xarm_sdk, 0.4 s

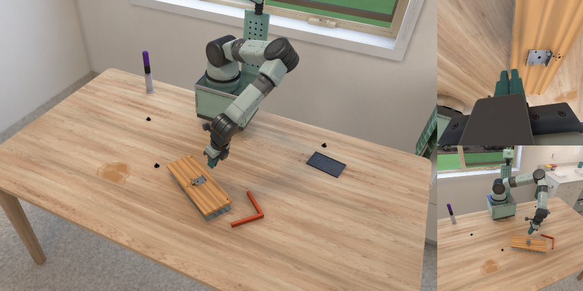R 406 122 117, -6 -25 -97, 96 -29 1, 6. Camera 1369 608 1160, -68 -32 -66, -44 90 1
arm.set_servo_cartesian([405.9, 121.8, 117.1, 179.2, 14.7, 72.7])
arm.set_gripper_position(56)

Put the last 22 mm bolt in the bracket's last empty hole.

arm.set_servo_cartesian([437.1, 103.5, 120.1, 178.7, -14.4, 64.5])
arm.set_gripper_position(33)
